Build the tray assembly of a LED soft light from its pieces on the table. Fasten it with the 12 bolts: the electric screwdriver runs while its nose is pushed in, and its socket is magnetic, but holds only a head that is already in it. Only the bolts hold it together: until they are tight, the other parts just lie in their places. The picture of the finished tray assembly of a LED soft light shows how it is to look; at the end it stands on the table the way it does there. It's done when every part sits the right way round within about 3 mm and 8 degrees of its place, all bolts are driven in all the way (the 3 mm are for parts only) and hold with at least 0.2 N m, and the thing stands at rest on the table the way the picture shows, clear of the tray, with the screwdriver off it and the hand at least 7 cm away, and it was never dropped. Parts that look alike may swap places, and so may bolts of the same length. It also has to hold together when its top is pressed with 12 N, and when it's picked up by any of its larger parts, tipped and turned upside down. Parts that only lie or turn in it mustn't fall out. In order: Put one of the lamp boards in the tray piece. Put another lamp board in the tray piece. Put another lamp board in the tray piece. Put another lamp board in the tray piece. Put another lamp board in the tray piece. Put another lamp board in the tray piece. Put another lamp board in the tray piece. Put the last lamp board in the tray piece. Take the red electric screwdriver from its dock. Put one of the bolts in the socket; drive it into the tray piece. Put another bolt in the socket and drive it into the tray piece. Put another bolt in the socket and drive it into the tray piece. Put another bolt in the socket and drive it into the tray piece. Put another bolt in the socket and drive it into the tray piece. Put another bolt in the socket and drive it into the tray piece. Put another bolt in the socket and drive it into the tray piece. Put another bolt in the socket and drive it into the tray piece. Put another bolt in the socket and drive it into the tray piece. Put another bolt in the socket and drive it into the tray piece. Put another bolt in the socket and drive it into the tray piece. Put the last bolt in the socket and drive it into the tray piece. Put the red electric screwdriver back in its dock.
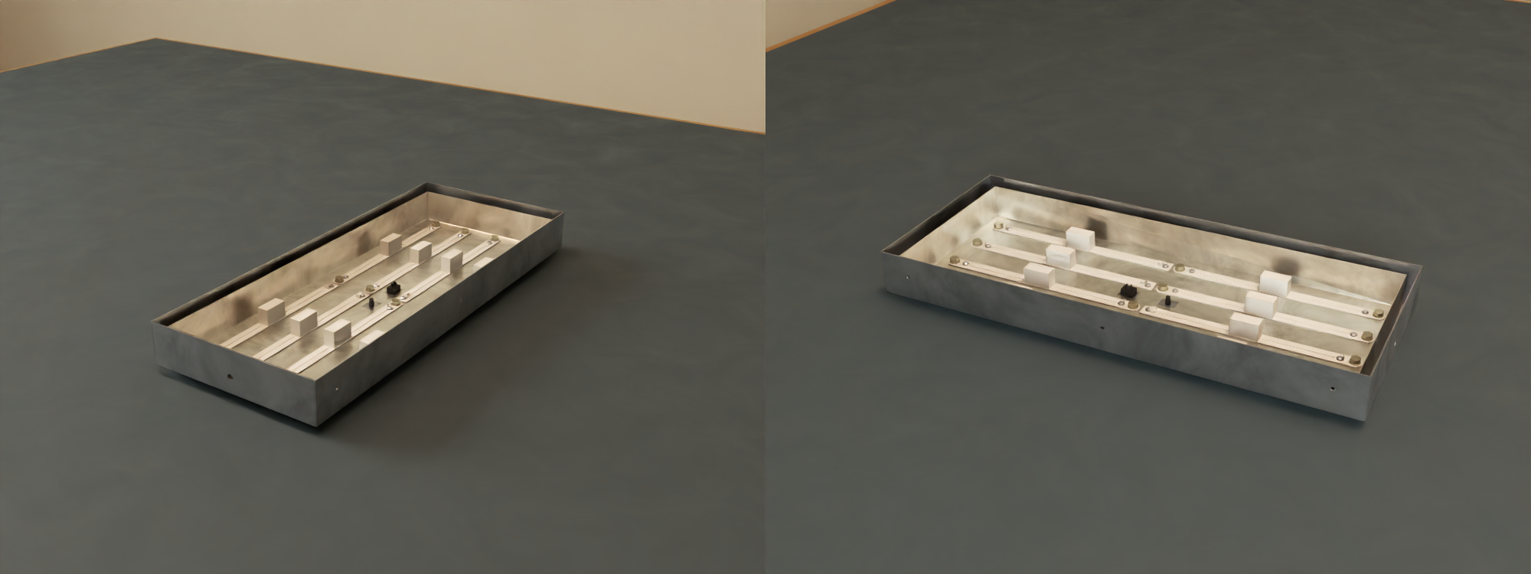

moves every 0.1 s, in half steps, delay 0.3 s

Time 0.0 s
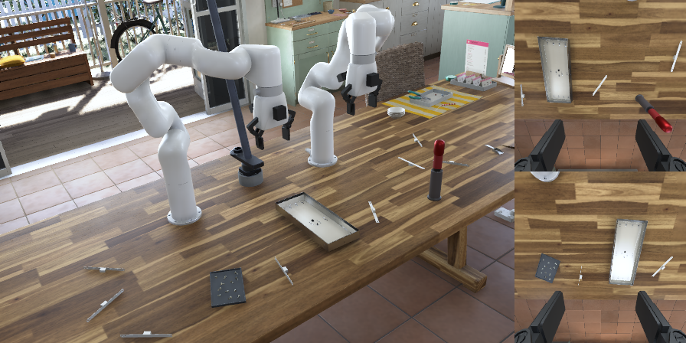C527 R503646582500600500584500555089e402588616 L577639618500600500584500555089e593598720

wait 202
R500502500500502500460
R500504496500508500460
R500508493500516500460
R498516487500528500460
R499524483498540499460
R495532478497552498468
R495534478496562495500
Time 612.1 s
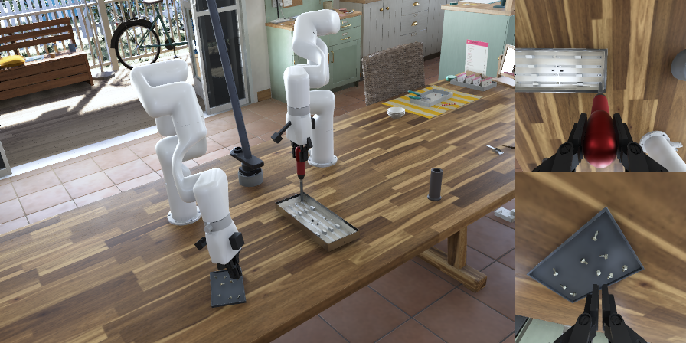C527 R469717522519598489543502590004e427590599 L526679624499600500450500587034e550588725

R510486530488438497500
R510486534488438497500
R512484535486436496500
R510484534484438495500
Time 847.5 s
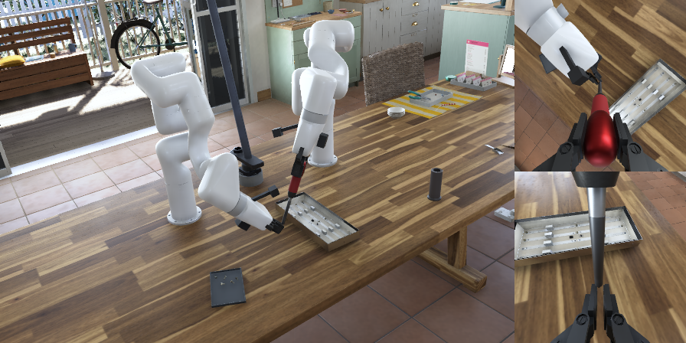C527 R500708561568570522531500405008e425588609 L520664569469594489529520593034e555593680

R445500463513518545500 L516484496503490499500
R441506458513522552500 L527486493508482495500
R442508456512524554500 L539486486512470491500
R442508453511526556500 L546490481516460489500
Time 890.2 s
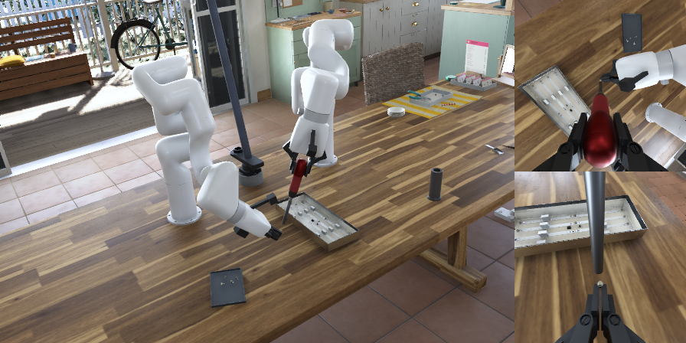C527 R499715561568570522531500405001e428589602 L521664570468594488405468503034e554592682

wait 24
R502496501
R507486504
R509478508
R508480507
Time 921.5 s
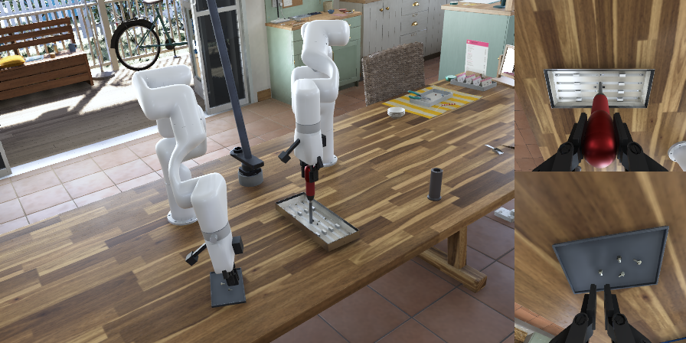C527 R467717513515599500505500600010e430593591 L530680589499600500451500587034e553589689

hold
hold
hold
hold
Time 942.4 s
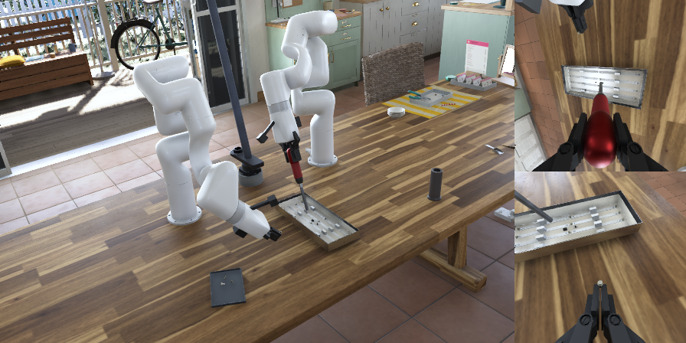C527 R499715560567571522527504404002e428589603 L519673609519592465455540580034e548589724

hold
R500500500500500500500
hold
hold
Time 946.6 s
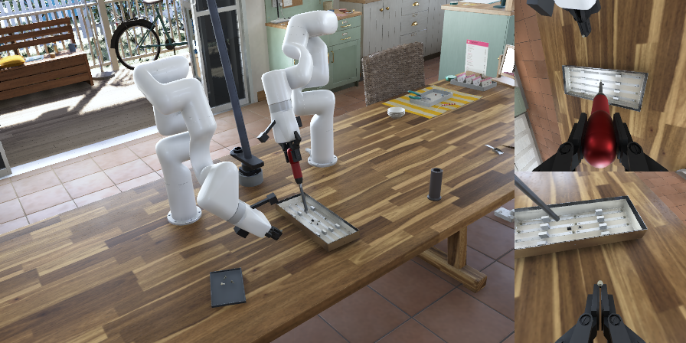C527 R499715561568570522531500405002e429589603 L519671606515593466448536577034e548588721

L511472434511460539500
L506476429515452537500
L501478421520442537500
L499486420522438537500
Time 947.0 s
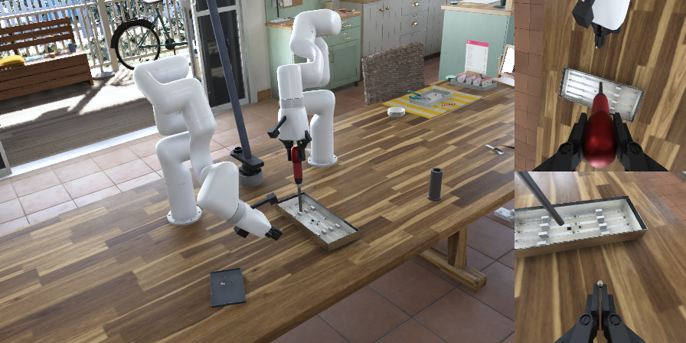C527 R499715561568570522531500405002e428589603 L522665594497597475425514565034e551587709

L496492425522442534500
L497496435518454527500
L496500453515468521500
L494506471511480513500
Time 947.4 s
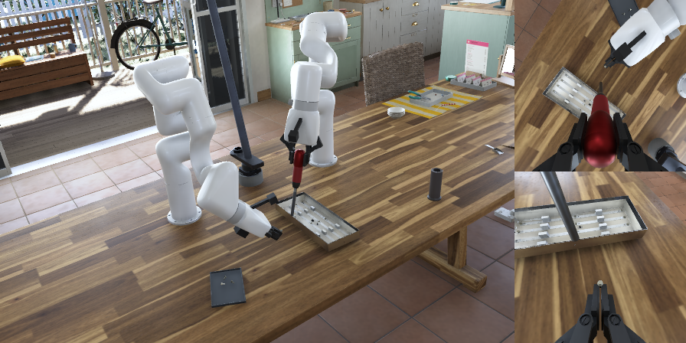C527 R499715561568570522531500405002e429589603 L522662578479596485405483527034e554589690

L498508485
L497506493501498503500
hold
hold
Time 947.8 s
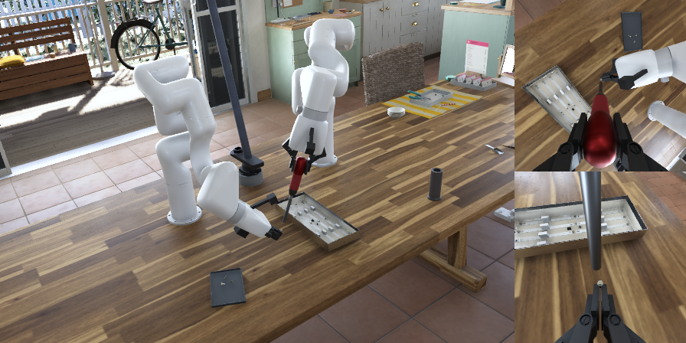C527 R499715561568570522531500405002e429589603 L521663569469594489405469503034e556593681

hold
hold
hold
hold
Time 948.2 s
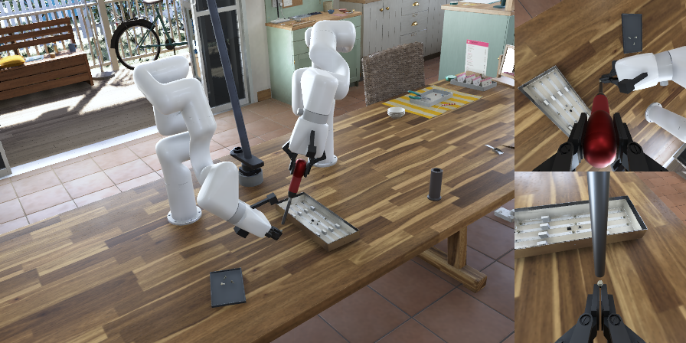C527 R499715561568570522531500405002e428589603 L521664568468594489405468503034e556593680

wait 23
R502494501
R503482502
R506476501
R503482502
R503486502
R503490502
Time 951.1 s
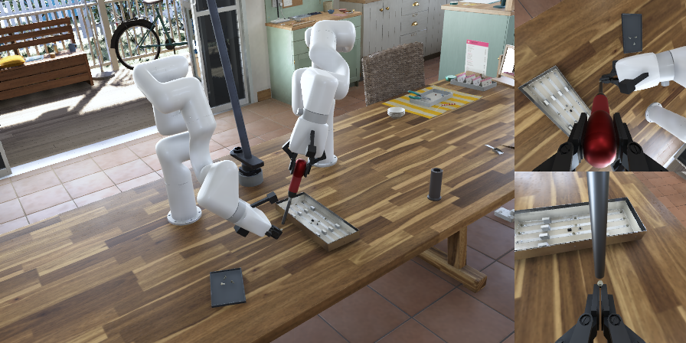C527 R500713561568570522531500405002e428589604 L521664568468594489405468503034e556593680

hold
R502496501
hold
R500496500
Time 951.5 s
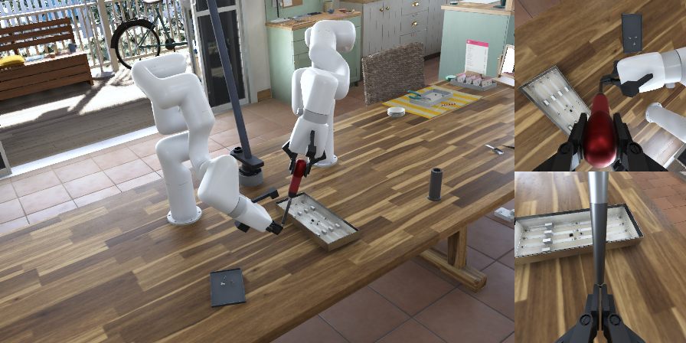C527 R501710562568570522531500405002e426588607 L521664568468594489405468503034e556593680

R500498500
hold
hold
hold
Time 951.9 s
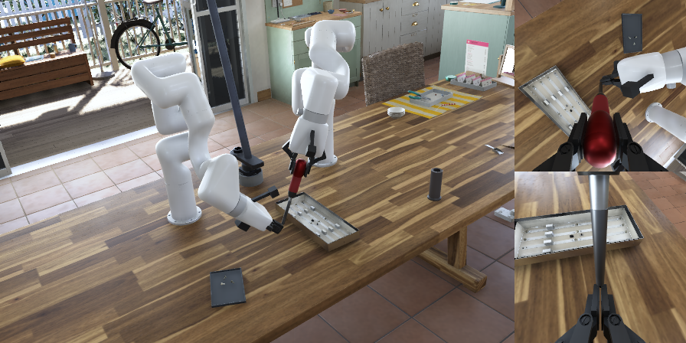C527 R501709562568570522531500405002e426588608 L521664568468594489405468503034e556593680

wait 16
L500500500503492502500
L498500499508480502500
L497500501514456504500
L496500502523432509500
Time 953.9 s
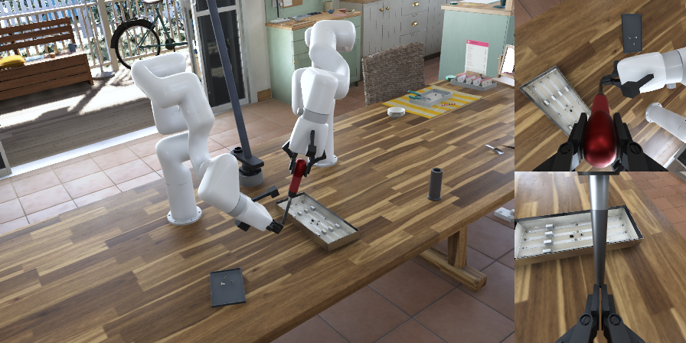C527 R501709562568570522531500405002e426588608 L521664568468594489405468500034e556593680

L499500502526418511500
L499500502529412510500
L497500501529412510500
L499500502531412511500
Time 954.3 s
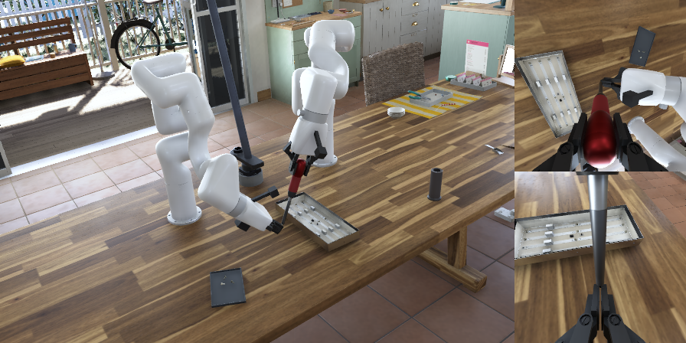C527 R501709562568570522531500405002e426588608 L520664569468594489418467454034e555593680

L500500500529412513500
L499498502529412510500
L497498501529414510500
L498498499531412511500
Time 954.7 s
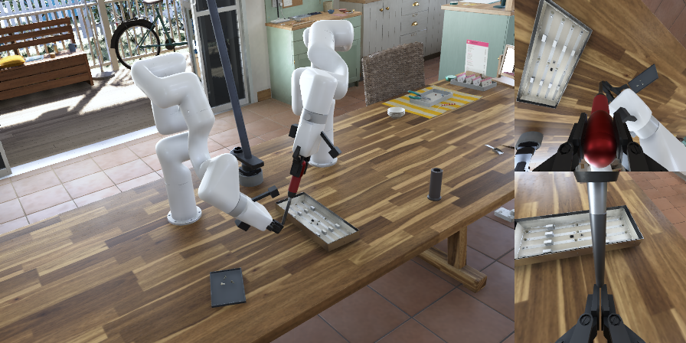C527 R501709562568570522531500405002e426588608 L520664569468594489469478408034e554592681

L500498500523436509500
L497500501510470503500
hold
L500500500502500501500
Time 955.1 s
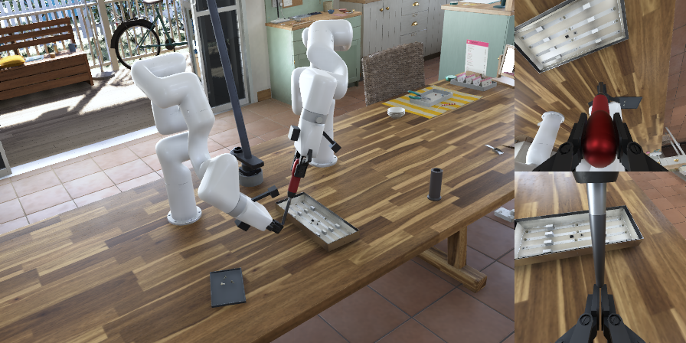C527 R501709562568570522531500405002e426588608 L520664569468594489524497403034e553592681

hold
hold
hold
hold
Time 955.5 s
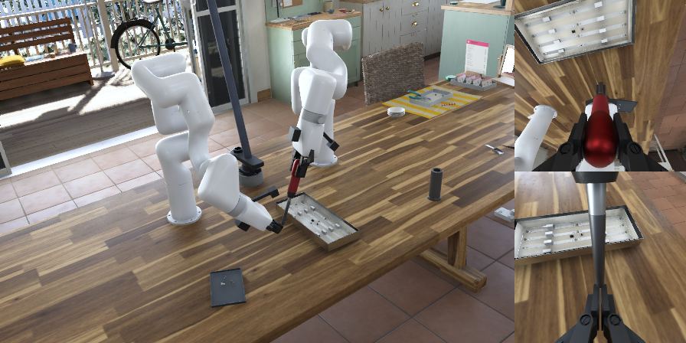C527 R501709562568570522531500405002e426588608 L520664569469594489530499405034e553592681

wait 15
R501500498500500500503
hold
R497498501
R493494500
R487490495503504502500
R482488491509510505500
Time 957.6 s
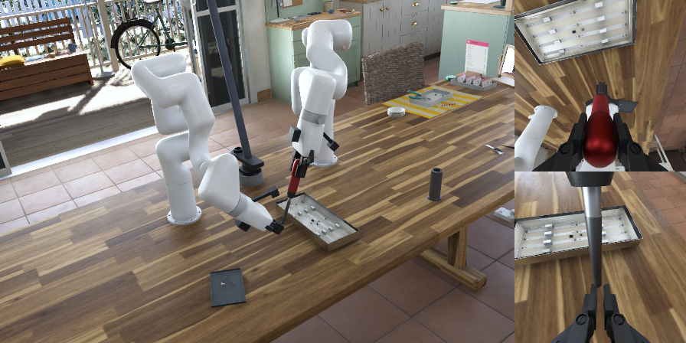C527 R501709562568570522531500405008e426588608 L520664569469594489530499405034e553592681

R478488487515520509500 L503496499
R475488480522528513500 L503490502
R477492477530536516500 L504486505497506498500
R480498474535544519500 L505484510493516496500
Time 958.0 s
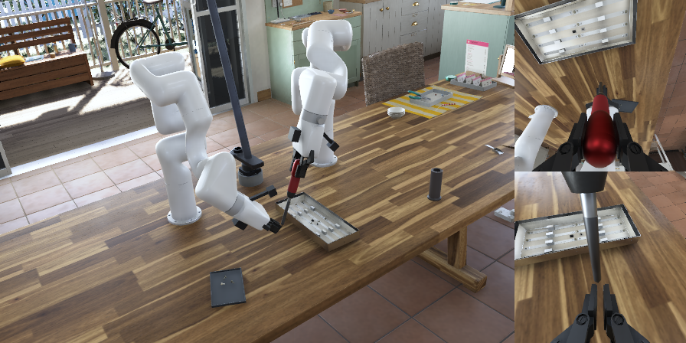C527 R498707561567571522526505404008e424587611 L520664569468594489530499405034e553592681

R483502474537548520500 L502488520492528493500
R484502472536550522500 L501490529489540491500
R484502472537550520500 L496490537487548490500
R488502469537552520500 L497494545487552487500
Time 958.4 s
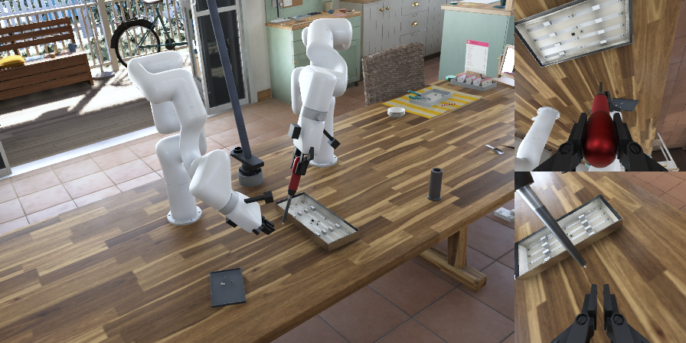C527 R493706555564574520495529405008e423587611 L520662571470595489522496402034e553591684

R486502468535554519500 L493496550487554487500
R487504471535554519500 L495498551487554487500
R484506472535554519500 L495498551487554487500
R487502471534554518500 L495500551488554486500
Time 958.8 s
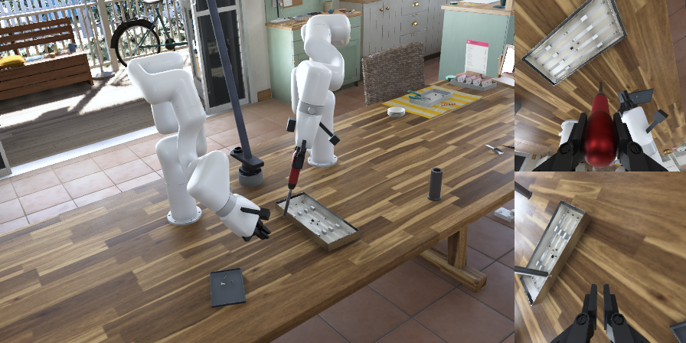C527 R490706549559579517456549425008e423588609 L520661579474596490485486402034e553589692

R484504472531554519500 L494498548489554487500
R483504471531556519500 L496498549491554488500
R483504474529558518500 L496498546491554488500
R484504476529558518500 L494500545492556486500
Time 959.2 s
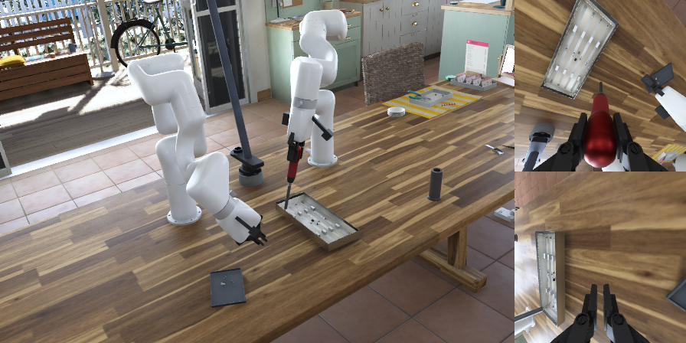C527 R487707543554583514425556464008e424588606 L519661591480597490445481419034e552587702

R485502479527558516500 L493500543494560487500
R483502478526560515500 L494500541494562487500
R482504480524560514500 L492500537496564488500
R481504481521560515500 L492500533497564489500
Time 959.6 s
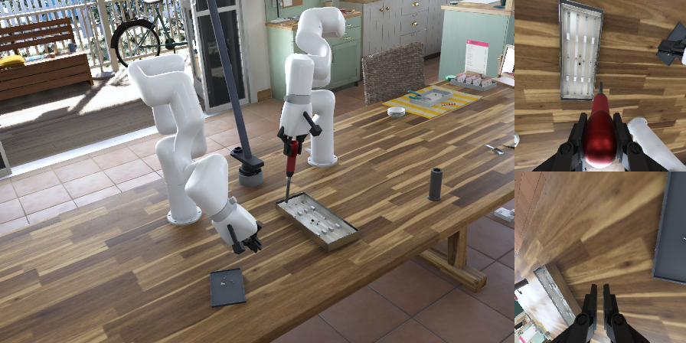C527 R484708538549586512413549506008e425588605 L518661599485598491418482445034e552587708

R480504483520562514500 L494502529497568489500
R480504486518562513500 L496502526496570491500
R479504485519564511500 L496502523499572490500
R479502485517564510500 L497500521499572490500
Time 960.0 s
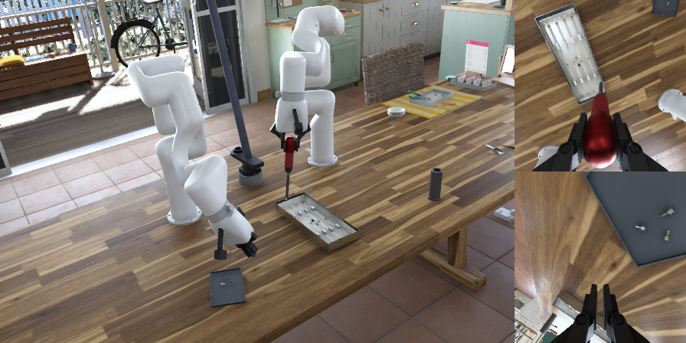C527 R479709533542590506424532557008e424588605 L516661608491599493400491497034e553587714

R478502487515562509500 L493500519499570490500
R478502487514562508500 L492502521501570491500
R477502484512564507500 L493508519502566492500
R479504485512564507500 L493516515503554495500
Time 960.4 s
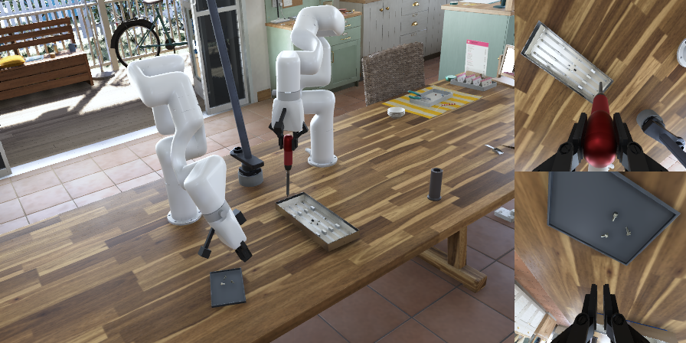C527 R474710529536593499458517589008e424588606 L515662613495600495413498549034e554587716

R480504483511564504500 L496528511502538497500
R481506481510566503500 L496540507502526497500
R484510481508560502500 L499542502501514498500
R489516484508552502500 L499540502
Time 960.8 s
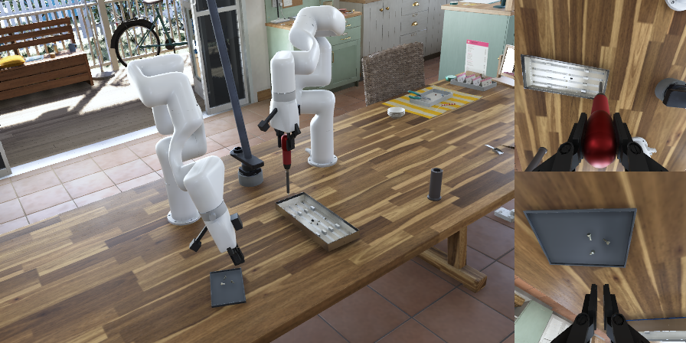C527 R470710526529595493504507600008e424588606 L514665617499600498443501582034e554587716

R492518486506540501500 L501532503
R497520489503526499500 L502522501
R501518491500514500500 L501508498
R502518497500506500500 L500500500
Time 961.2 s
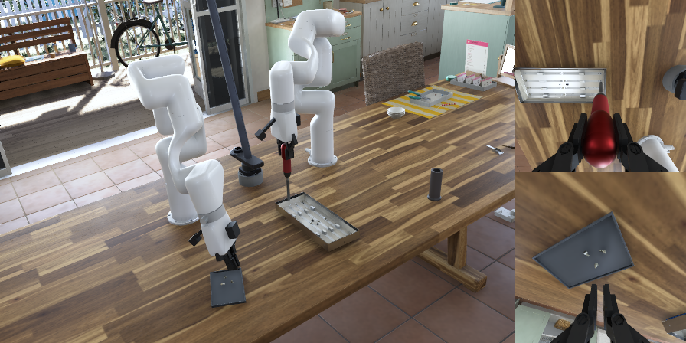C527 R467713522523597488545501589008e425589603 L513674618500600499451501587034e554587714

R504510498
L500498500
hold
hold
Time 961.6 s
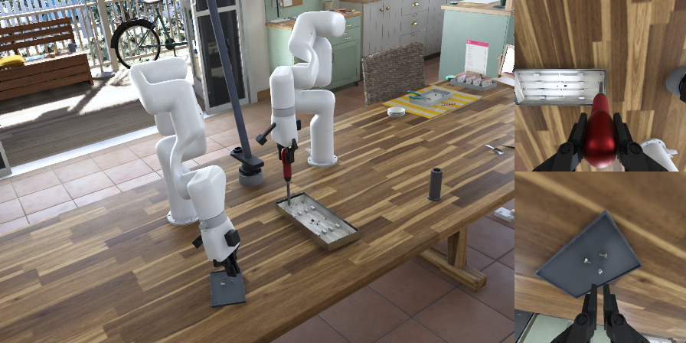C527 R467717521522597486553500585008e427590599 L513676618500600499451501587034e553587714

hold
hold
hold
hold
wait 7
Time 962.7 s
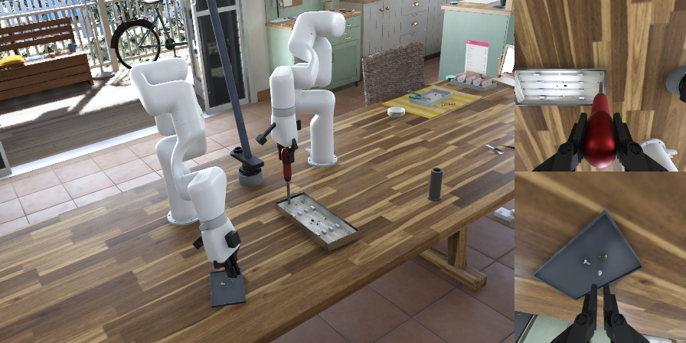C527 R467717521522597486553500585008e427590599 L513676618500600499451501587034e553587714

hold
hold
hold
hold
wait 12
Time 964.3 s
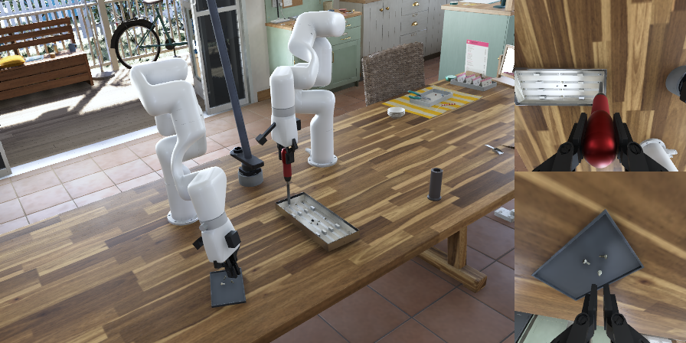C527 R467717521522597486553500585008e427590599 L513676618500600499451501587034e553587714

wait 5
R500506500
R501512498500502500500 L502498501
R503520499500504500500
R504524498500506500500 L503500499
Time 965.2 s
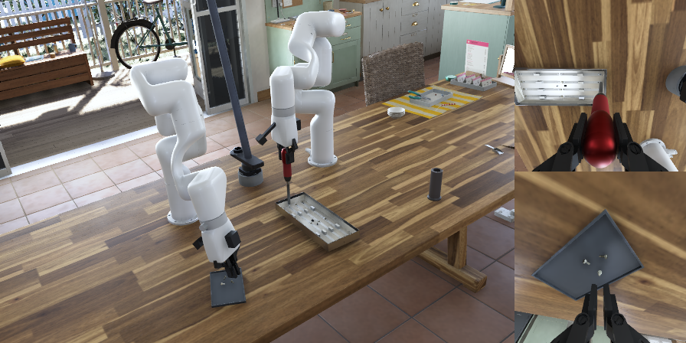C527 R467717521522597486553500585008e427590599 L513676618500600499451501587034e553587714

R503522499 L501502498
R503514499 L501504498
R504510498
R503508499 L500502500
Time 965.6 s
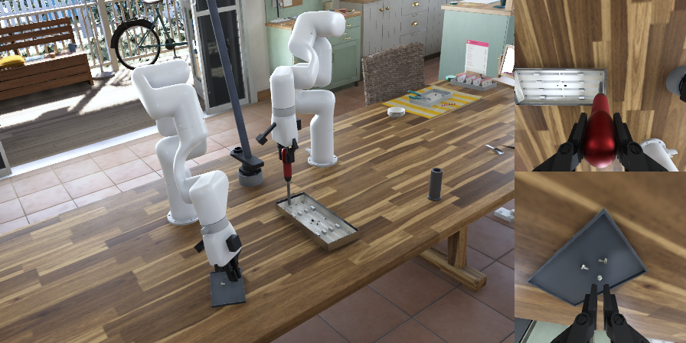C527 R467721520521597486556500583008e430592595 L514676618500600499451501587034e553587714

R501504498 L500504500
L500504500
R500502500 L500502500
L498502499
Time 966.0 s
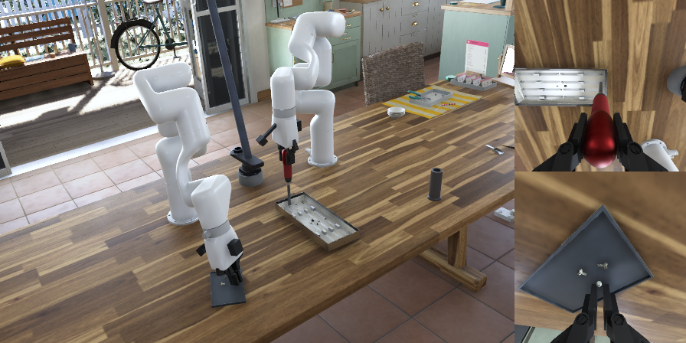C527 R468723520521597486556500583008e430592594 L514677617500600499451501587034e553587713

hold
hold
hold
hold
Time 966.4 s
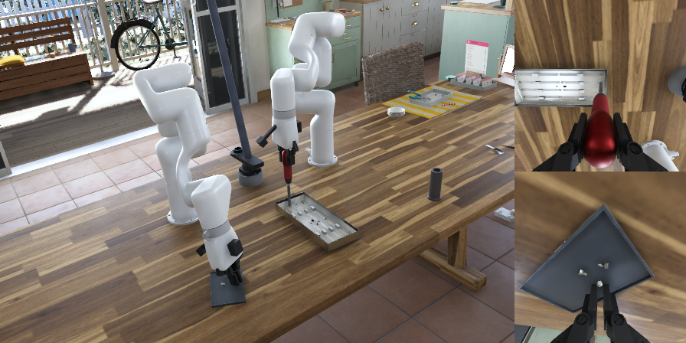C527 R468723520521597486556500583008e430593594 L514678617500600499451501587034e553587713

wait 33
R500502500500500500495
L502500504
L503502507
R500496500
R501488498500498500500 L501500503
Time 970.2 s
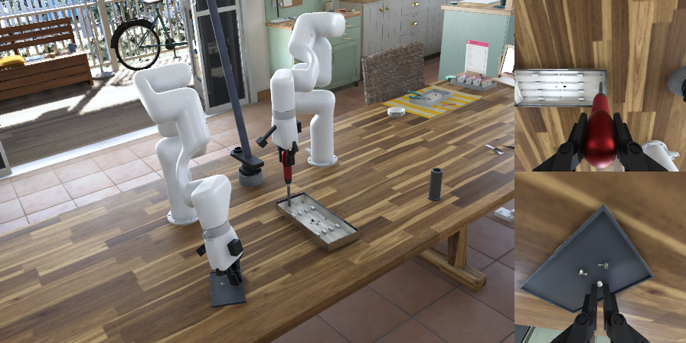C527 R468723520521597486556500583008e430593594 L514678617500600499451501587034e553587713

R503478502498494499500 L499500502
R506474506497486501500 L498500499
R507474511496474502500 L498500496
R508476514495462501500 L498500496500502500500
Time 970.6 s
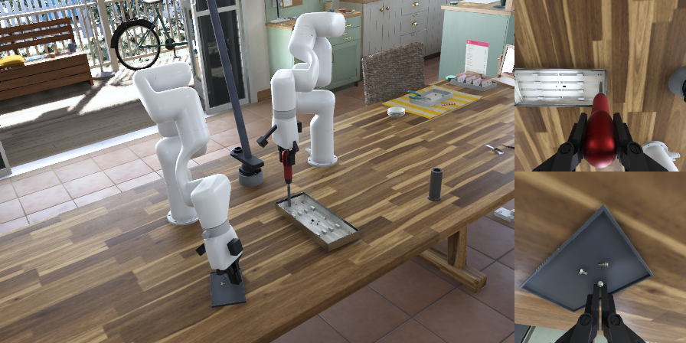C527 R468722520522597486555500584002e430592595 L514679618500600498451502587034e554587714

R509482520493452500500 L501500498
R513486524491444499500 L504502500
R514488527488440500500 L506502501
R512490531488438500500 L506502501
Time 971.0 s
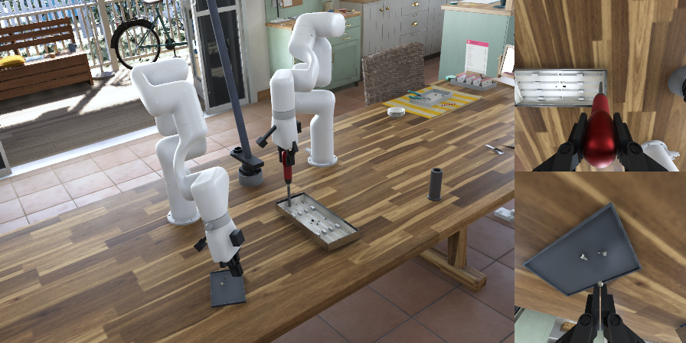C527 R469717522523596487539503592001e427590599 L514679618500600499451501587034e553587713

R512488531487438499500 L502502501
R510488530485440498500 L499502502
R512488531485438498500 L495502501
R511486532485438498500 L493502503
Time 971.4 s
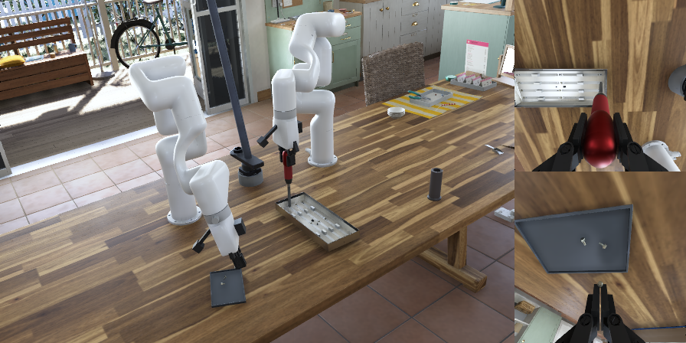C527 R472714529529595491489512599001e425588605 L514679618499600499451501587034e554587714

R512486531483440497500
R512488531483440497500 L500500500
R513488529481440496500
R512488526480440495500 L503500499
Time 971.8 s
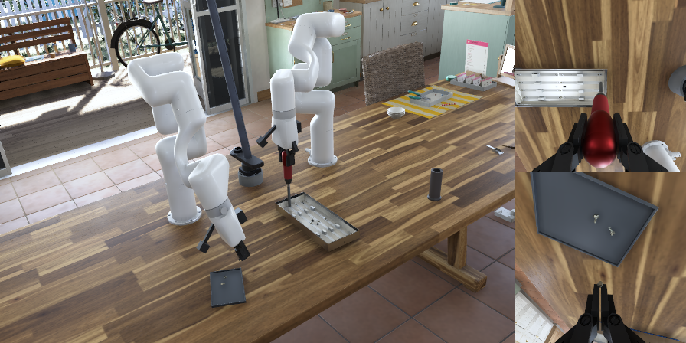C527 R475711535533594494452523585001e423588610 L514679618500600498451502587034e553587714

R512492526483442494500 L501500498
R516494524481442493500
R518498525478440494500
R519498523478440494500
